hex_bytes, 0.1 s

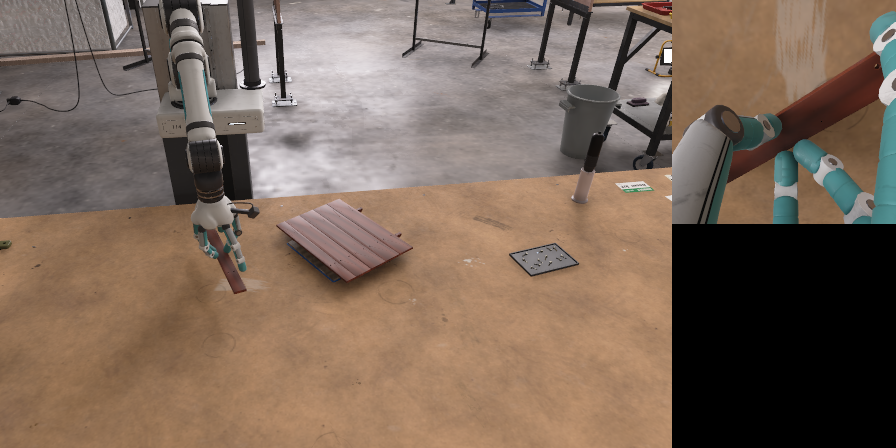R -284 775 1035, 0 100 -1, -90 0 -44, 17, tips 0 -17 147, 89 -29 145, 8 14 147, -8 14 146, -88 -29 145. Base. Camera 864, 0 56 83, 100 0 0

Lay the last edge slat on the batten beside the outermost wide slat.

81F6E38067FA8047DDFC5800800800800800800800800800800800800800800800800800800
